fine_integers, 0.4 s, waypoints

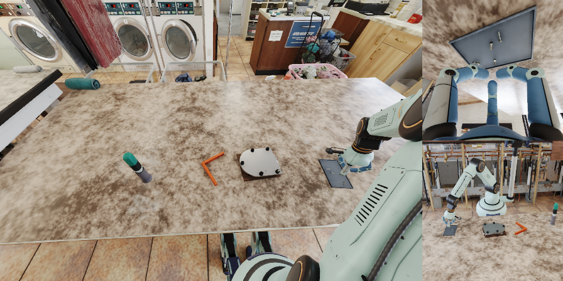R 320 -422 53, -15 -26 -95, 57 -81 13, 15, tips 0 -16 133, 13 8 133, -14 8 133. Base. Camera 57 206 639, 62 -3 -78, -4 -100 0
31996,-42185,5335,27888,8466,-3229,1525,0,-1567,13285,1341,758,13299,-1376,776,13263,0,0,0

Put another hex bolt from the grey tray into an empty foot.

31933,-43232,3203,27827,8507,-3195,1509,0,-1572,13280,1269,708,13291,-1361,840,13258,-2,-19,0
